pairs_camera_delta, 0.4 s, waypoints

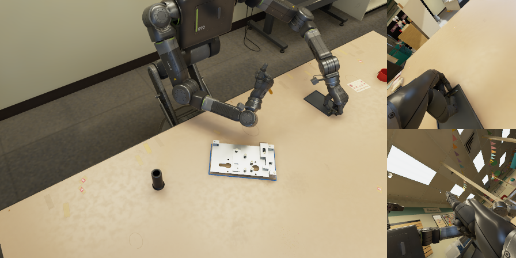R 261 -260 1255, -21 -93 29, 80 -34 -49, 0, tips 67 94 79, 22 33 69, 5 28 64, -11 25 60, -27 39 73. L 641 -81 1438, 1 64 77, -56 -63 53, 5, tips 18 -32 107, 18 -62 108, 6 -43 74, -10 -40 66, -21 -39 60. Base. Camera 1057, 0 -64 -77

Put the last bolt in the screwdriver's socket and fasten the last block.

R: position x=+0 y=+0 z=+0 rotation rx=-0.2 ry=+0.2 rz=-0.1 thumb thumb_x=-2 thumb_y=+1 thumb_z=+1 index index_x=+0 index_y=+1 index_z=-5 middle middle_x=+0 middle_y=+3 middle_z=-6 ring ring_x=+0 ring_y=+3 ring_z=-6 little little_x=+0 little_y=+0 little_z=-2 | L: position x=-2 y=+2 z=+4 rotation rx=+0.0 ry=-0.4 rz=+0.0 thumb thumb_x=+0 thumb_y=+1 thumb_z=+0 index index_x=+0 index_y=-1 index_z=-1 middle middle_x=+0 middle_y=+0 middle_z=-1 ring ring_x=+0 ring_y=+0 ring_z=+0 little little_x=+0 little_y=+0 little_z=+0 | base forward=+0 left=+0 turn_left=+0.0
